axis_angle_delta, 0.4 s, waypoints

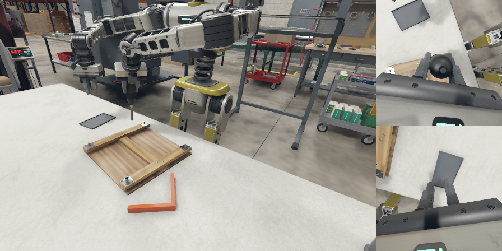R 410 -311 172, 0 0 -100, 58 -82 0, 24. L 355 -112 213, -23 -44 -87, -85 52 -4, 36. Base. Camera 857 522 481, -73 -49 -48, -58 82 4

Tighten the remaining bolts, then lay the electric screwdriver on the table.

right position: 0.0 0.1 0.0; rotation: 0.60 -0.51 -0.62 0.5
left position: -4.6 -0.8 -0.6; rotation: 0.38 -0.08 -0.92 13.5; gripper: 2.6
base: -0.1 0.0 0.0
